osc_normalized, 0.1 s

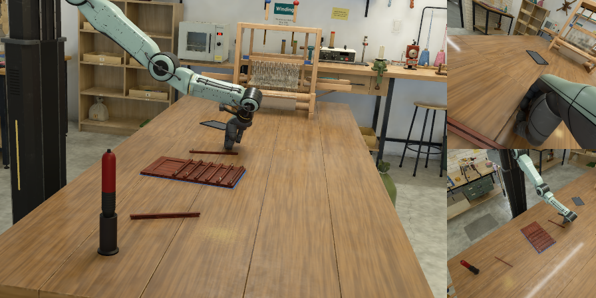R 625 166 0, -18 -9 -98, -35 94 -2, 0, tips 23 42 129, 24 70 130, 8 53 90, -14 49 79. Base. Camera 1140 -1741 566, -26 93 -28, 96 29 7

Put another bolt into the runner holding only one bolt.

[-0.006, 0.001, -0.006, 0.000, 0.000, 0.033, 1.00, 0.000, 0.000, 0.000, 0.000, 0.000, 0.000, 0.000, 0.000, 0.000, 0.000, 0.000, 0.000, 0.000, 0.000, 0.000]
